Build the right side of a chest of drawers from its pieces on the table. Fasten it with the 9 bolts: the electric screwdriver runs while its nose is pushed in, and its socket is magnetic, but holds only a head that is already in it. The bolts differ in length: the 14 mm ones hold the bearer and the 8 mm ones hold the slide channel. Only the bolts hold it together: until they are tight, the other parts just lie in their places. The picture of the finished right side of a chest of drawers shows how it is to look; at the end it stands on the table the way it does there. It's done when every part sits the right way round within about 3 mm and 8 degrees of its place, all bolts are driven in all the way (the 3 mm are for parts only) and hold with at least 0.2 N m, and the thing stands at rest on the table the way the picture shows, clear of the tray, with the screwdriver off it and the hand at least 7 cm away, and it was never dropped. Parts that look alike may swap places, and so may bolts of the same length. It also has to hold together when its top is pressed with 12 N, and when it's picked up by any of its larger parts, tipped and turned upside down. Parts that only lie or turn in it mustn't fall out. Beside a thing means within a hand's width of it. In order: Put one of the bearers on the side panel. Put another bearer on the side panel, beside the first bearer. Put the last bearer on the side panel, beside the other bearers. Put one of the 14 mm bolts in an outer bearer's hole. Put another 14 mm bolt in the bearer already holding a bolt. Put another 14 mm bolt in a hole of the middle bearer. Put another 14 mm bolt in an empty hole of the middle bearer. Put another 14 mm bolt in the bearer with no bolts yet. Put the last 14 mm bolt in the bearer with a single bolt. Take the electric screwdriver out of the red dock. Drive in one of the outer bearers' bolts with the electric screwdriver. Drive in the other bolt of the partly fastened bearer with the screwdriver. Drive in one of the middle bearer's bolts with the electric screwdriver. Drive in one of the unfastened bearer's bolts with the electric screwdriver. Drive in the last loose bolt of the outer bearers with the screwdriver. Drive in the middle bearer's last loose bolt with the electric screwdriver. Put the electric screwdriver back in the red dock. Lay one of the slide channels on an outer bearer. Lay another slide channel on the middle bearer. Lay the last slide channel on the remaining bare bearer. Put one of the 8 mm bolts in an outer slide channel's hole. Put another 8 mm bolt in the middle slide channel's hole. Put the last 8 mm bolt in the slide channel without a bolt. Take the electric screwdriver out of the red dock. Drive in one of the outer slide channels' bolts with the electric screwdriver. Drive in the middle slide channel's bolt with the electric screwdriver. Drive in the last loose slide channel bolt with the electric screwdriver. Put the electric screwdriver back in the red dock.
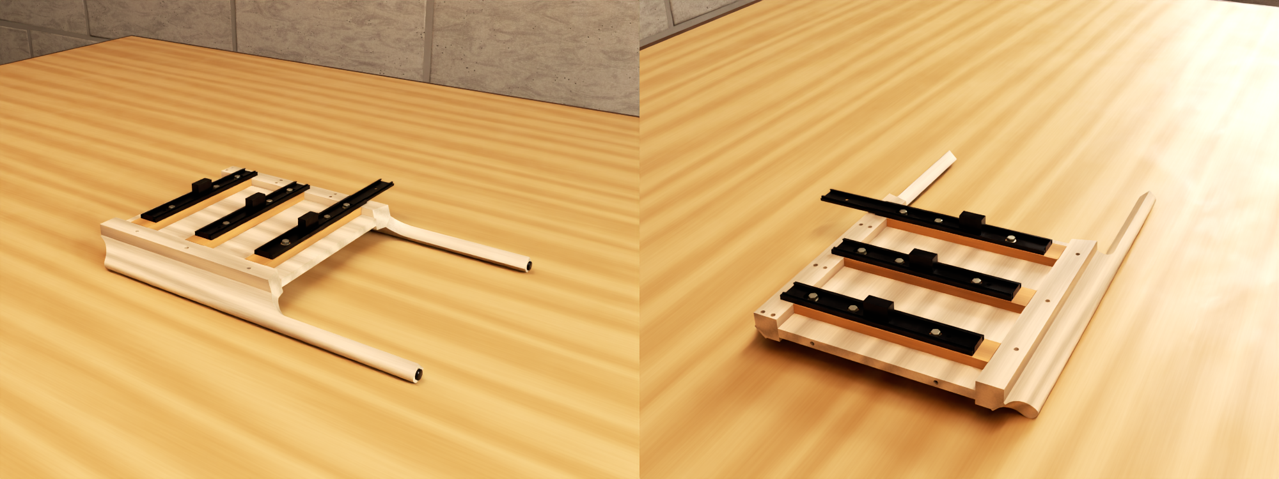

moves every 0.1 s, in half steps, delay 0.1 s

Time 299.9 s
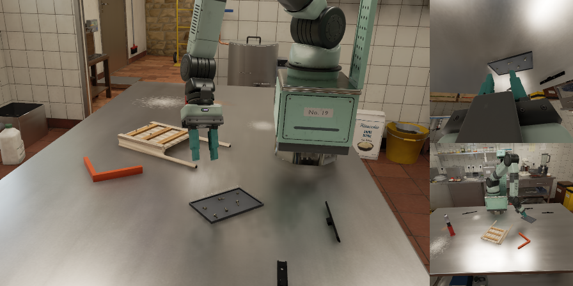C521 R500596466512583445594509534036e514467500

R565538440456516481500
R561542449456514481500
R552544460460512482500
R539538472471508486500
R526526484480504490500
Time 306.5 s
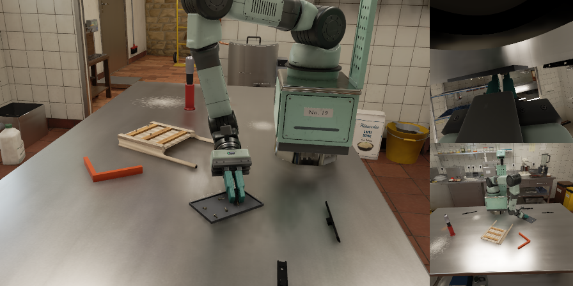C521 R518612450515550415598499517012e497503497

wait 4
R500500500500500500497
hold
hold
R500500500500500500497
hold
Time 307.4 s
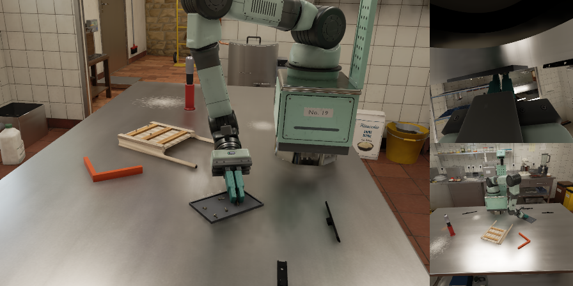C521 R518612450515550415598499517009e497503498

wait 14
R500498500500500500497
R499486502501500503500
R494472504502500505505
R476458518506502517500
R457450537510504530500
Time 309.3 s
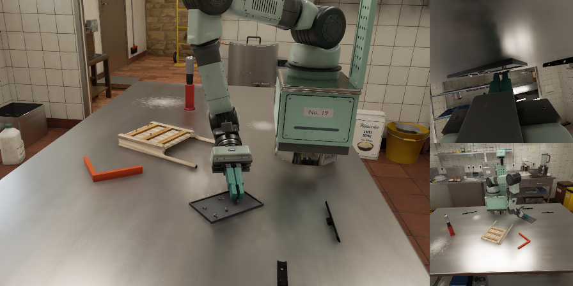C521 R518610451514551415598501517006e497499498

R442448554515504538500
R434448564520502542500
R431452572523500546500
R432458574527500545500
R434466579531500542500
